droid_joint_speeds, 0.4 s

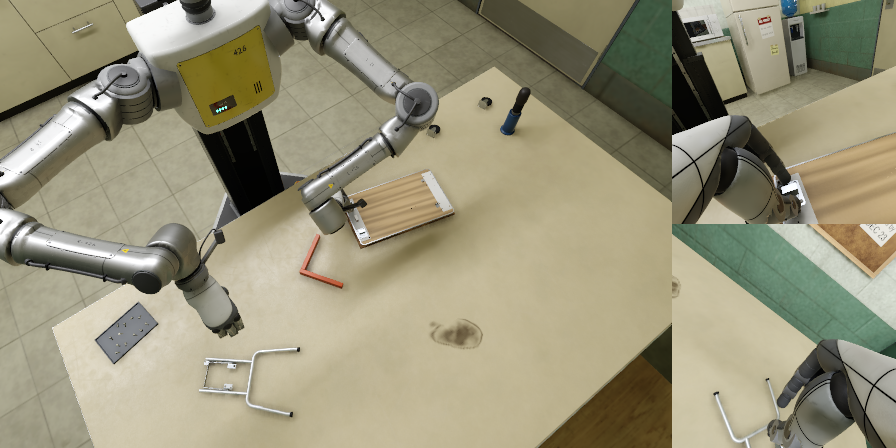R joints 80 81 -81 111 -114 55 -122, 605 -298 998, 0 0 -100, 100 0 0, 7, tips 16 34 134, 17 67 135, 7 47 80, -11 44 71. L joints 72 31 -94 109 105 -97 -92, 412 145 794, 6 41 -91, 98 -21 -3, 7, tips 16 -34 134, 17 -67 135, 7 -47 78, -11 -45 69. Torso joints 724. Base. Camera 961 -219 1894, -41 23 -88, 57 82 -5

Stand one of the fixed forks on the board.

[0.00, 0.00, 0.00, 0.00, 0.00, 0.00, 0.00, 0.93, 0.000, 0.000, 0.000, 0.000, 0.000, 0.000, 0.000, 0.000, 0.000, 0.000, 0.000, 0.000, 0.03, 0.01, 0.03, 0.04, 0.05, -0.02, 0.03, 0.94, 0.000, 0.000, 0.000, 0.000, 0.000, 0.000, 0.000, 0.000, 0.000, 0.000, 0.000, 0.000, 0.000, 0.000, 0.000, 0.000]
